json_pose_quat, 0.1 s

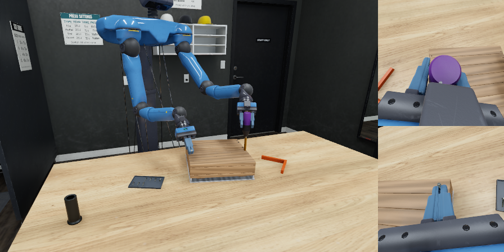R 617 -269 895, 70 -35 -61, -49 -87 -6, 2. L 757 -14 996, 45 -63 -64, -82 -57 -1, 41. Base. Camera 1286 -963 1317, -67 68 -30, 72 70 -1
{"right": {"position": [0.617, -0.269, 0.895], "rotation": [0.084, 0.865, -0.243, 0.431], "gripper": 0.002}, "left": {"position": [0.757, -0.014, 0.996], "rotation": [0.193, 0.801, -0.421, 0.380], "gripper": 0.041}, "base": [0.000, 0.000, 0.000]}

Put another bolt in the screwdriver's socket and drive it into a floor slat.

{"right": {"position": [0.649, -0.232, 0.910], "rotation": [0.103, 0.825, -0.201, 0.518], "gripper": 0.003}, "left": {"position": [0.756, -0.015, 0.991], "rotation": [0.193, 0.801, -0.422, 0.378], "gripper": 0.031}}
